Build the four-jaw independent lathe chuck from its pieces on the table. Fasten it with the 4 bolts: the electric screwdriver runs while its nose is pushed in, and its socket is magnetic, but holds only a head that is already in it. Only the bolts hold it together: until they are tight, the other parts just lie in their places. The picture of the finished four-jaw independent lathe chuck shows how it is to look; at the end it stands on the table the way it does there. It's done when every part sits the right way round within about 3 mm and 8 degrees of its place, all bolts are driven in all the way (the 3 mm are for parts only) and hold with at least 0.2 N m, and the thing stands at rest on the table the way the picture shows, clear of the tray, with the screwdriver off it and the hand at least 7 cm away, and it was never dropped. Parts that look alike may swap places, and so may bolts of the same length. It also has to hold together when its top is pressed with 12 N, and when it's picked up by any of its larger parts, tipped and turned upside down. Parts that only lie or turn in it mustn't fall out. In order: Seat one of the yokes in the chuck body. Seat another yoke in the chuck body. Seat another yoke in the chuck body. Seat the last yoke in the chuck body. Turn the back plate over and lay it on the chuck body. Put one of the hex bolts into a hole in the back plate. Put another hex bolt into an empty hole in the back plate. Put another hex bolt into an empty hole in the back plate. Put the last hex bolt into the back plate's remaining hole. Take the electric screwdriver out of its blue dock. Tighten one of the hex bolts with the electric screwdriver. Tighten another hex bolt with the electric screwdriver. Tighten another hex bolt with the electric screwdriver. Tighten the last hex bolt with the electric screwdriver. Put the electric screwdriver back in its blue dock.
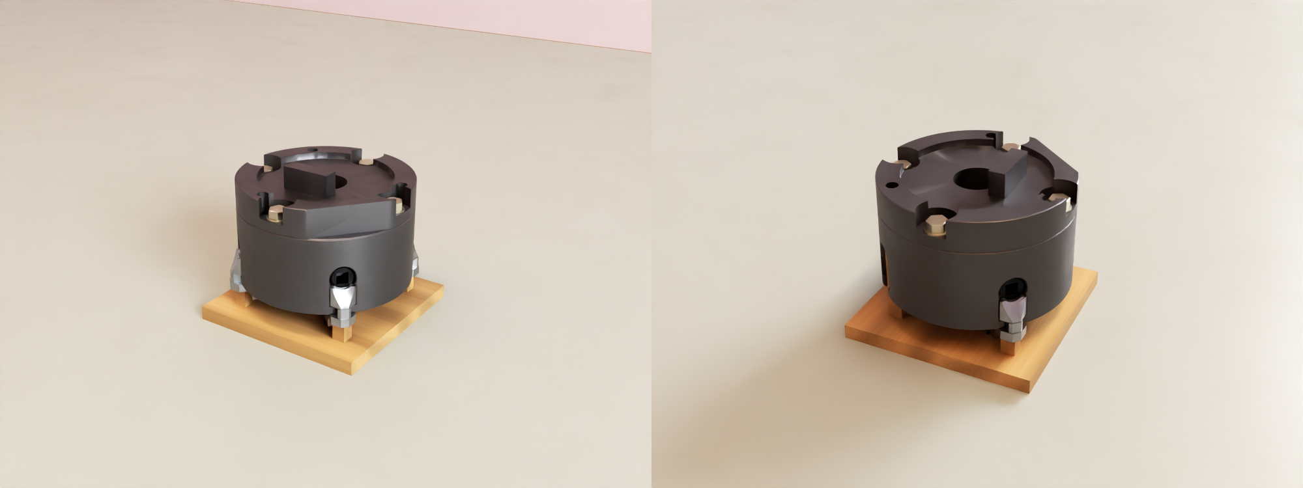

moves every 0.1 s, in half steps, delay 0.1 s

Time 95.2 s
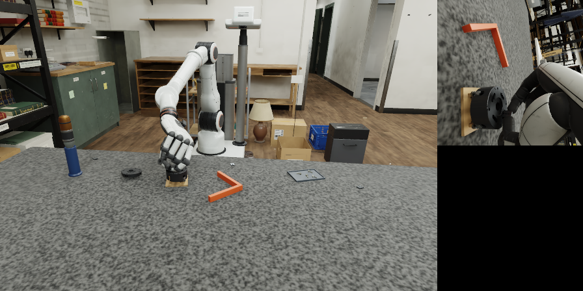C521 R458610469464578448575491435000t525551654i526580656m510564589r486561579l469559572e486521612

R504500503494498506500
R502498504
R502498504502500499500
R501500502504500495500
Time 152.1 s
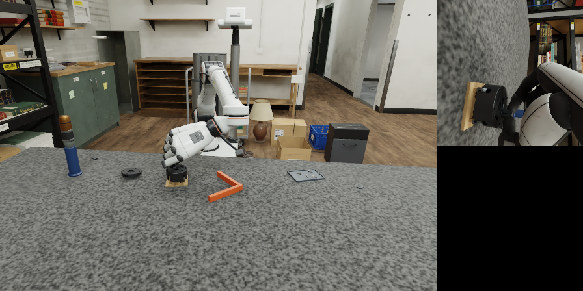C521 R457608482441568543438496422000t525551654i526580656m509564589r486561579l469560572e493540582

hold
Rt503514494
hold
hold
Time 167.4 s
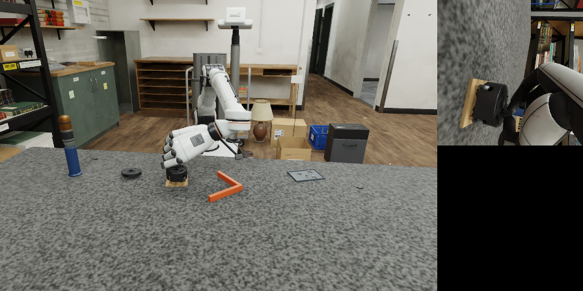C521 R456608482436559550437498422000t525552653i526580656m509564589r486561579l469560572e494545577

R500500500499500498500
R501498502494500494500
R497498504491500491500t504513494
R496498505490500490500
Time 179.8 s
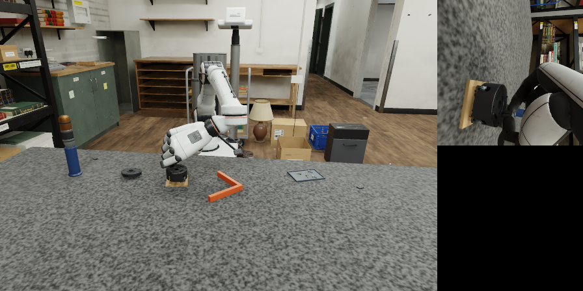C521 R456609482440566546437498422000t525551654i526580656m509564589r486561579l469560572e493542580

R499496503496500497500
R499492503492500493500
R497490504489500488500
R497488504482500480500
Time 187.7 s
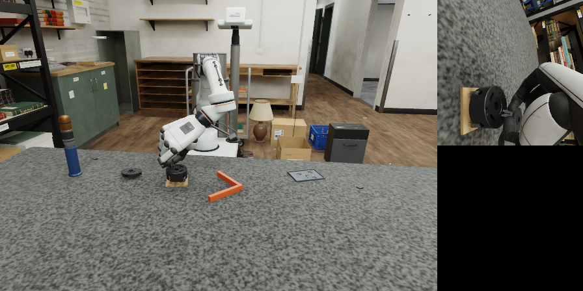C521 R456610482455584531436494423000t524551654i526580656m509564589r486561579l469560572e488533591

hold
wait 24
R499502503
R497502504
R497500504
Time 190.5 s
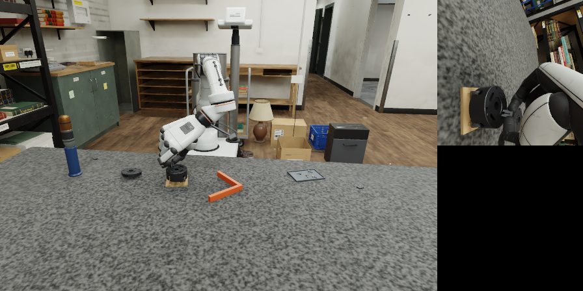C521 R456610482455584531436494423000t524551654i526580656m509564589r486561579l469560572e488533591

hold
hold
hold
R498502505
hold
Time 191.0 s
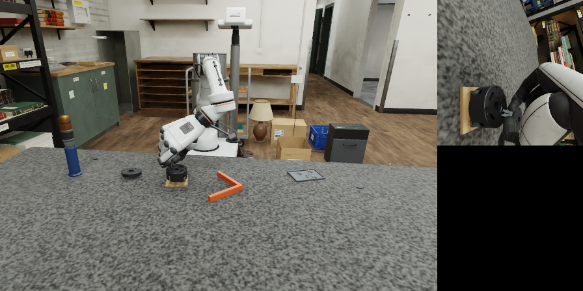C521 R456610482455584531436494423000t524551654i526580656m509564589r486561579l469560572e488533591

R497500504
hold
hold
hold
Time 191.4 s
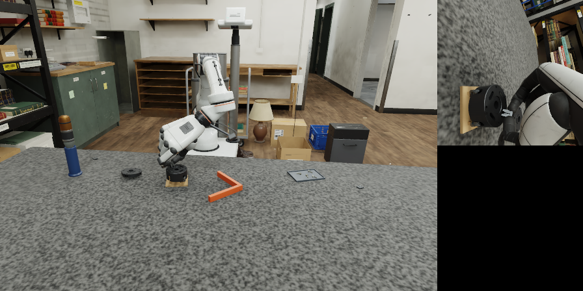C521 R455610483455584531436494423000t525551654i526580656m509564589r486561579l469560572e488533591

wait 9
Rt503513494
hold
hold
Rt502513495
hold
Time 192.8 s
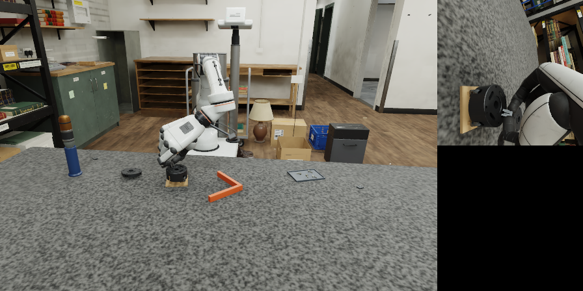C521 R455610483455584531436494423000t525551653i526580656m509564589r486561579l469560572e488533592

hold
hold
hold
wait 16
R498502501503498505500
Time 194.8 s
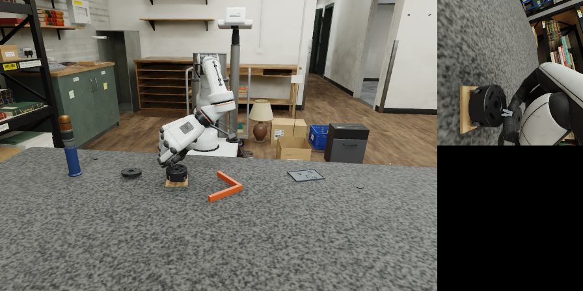C521 R455610483455584531436494423000t525551654i526580656m509564589r486561579l469560572e488533591

R500500500507498510500
R501500502510500510500
R501502502510500510500
R500502500508500511500
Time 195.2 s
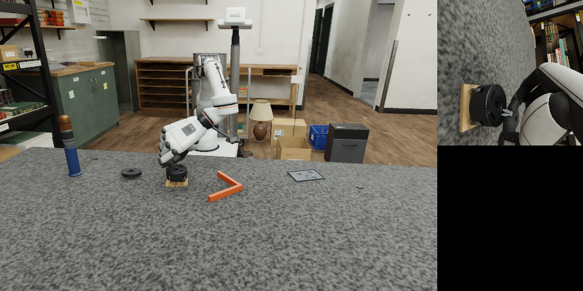C521 R455609483449578536437495422000t525551654i526580656m509564589r486561579l469560572e489535588

R500500500508500511500
R500500500510500510500
R500500500510500510500
R500502500508500511500
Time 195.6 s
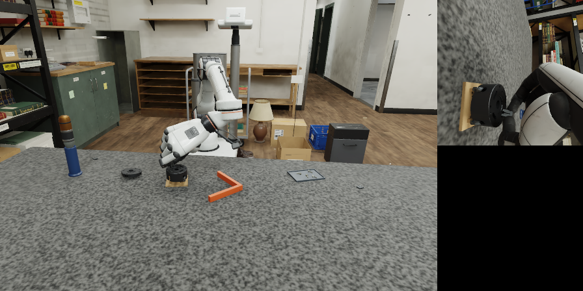C521 R455609482443572541438495422000t525551654i526580656m509564589r486561579l469560572e491538584

R501500502509500513500
R503500501511500512500
R502500499510500510500
R500502500510500510500
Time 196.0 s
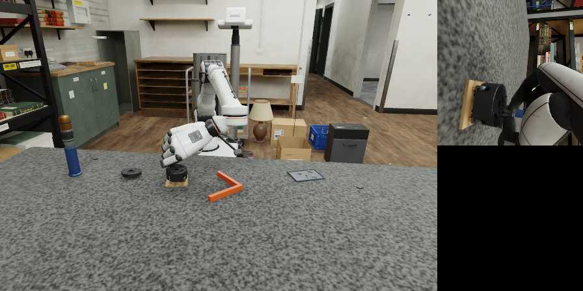C521 R456608482438564545438495422000t525551654i526580656m509564589r486561579l469560572e493541581

R500500500510500510500
R502500499511500512500
R502500499508500511500
R502500499506500508500
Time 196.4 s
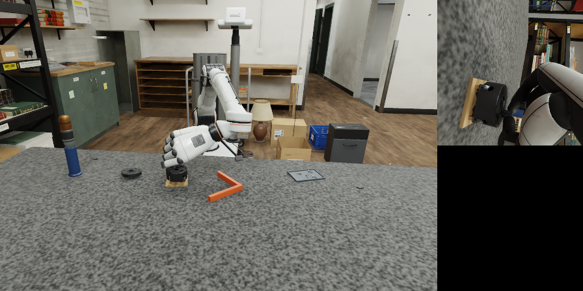C521 R456608482433556549439495421000t525551654i526580656m509564589r486561579l469560572e495545577

R501500502506500506500
R501500502501500502500
R499498503
R499498503495502496500
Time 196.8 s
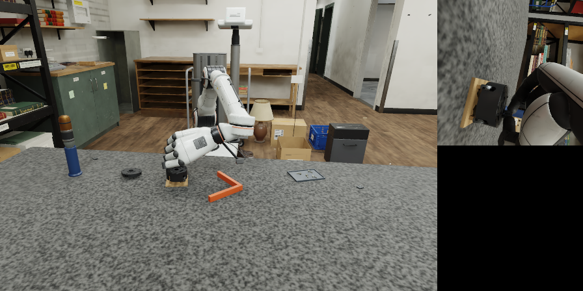C521 R456608482432554550439496421000t525551654i526580656m509564589r486561579l469560572e495546576

R498498501494500494500
R496498502494500494500
R497498504495500496500
Rt502514494
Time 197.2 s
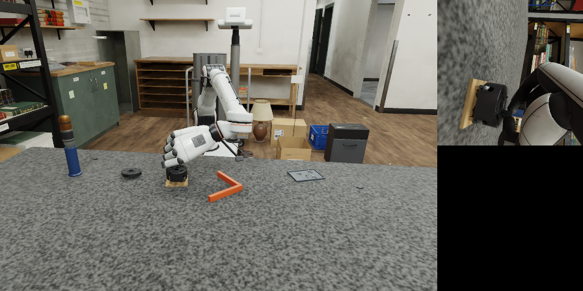C521 R456608482434558548438495422000t525551654i526580656m509564589r486561579l469560572e495544578

hold
hold
R498500501
hold
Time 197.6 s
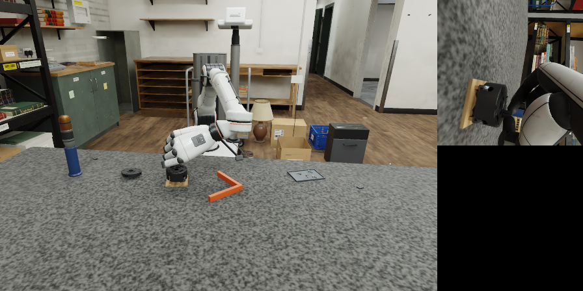C521 R456608482434558548438495422000t525551654i526580656m509564589r486561579l469560572e495544578

hold
hold
hold
hold
hold
hold
hold
hold
hold
Rt503514494
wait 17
R501498502
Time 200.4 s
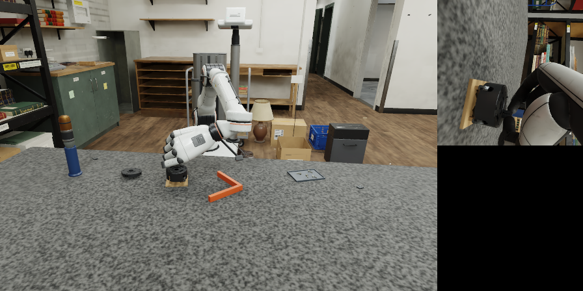C521 R456608482435558548438495422000t525551654i526580656m509564589r486561579l469560572e494544578

R501496502499500498500
R499494503494496494500
R497492504489494488500
R496490505483492484500
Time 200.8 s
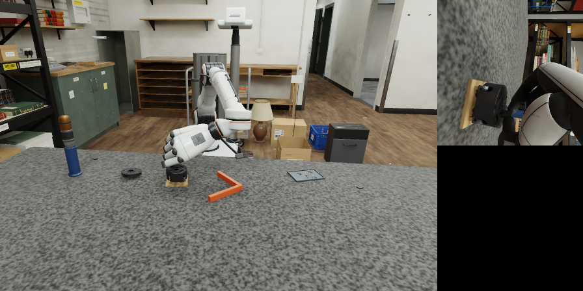C521 R456608482436563544440495420000t525551654i526580656m509564589r486561579l469560572e493541581

R494492506481490481500
R495494507479492477500
R495498507478496476500
R496498505482498478500
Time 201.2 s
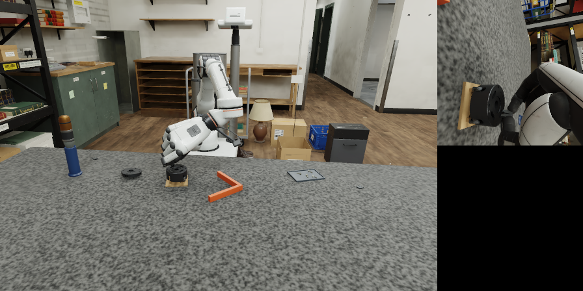C521 R456608482445578531443492418000t525551654i526580656m509564589r486561579l469560572e489533591

R496498505485500485500
R497498504491500491500
hold
hold
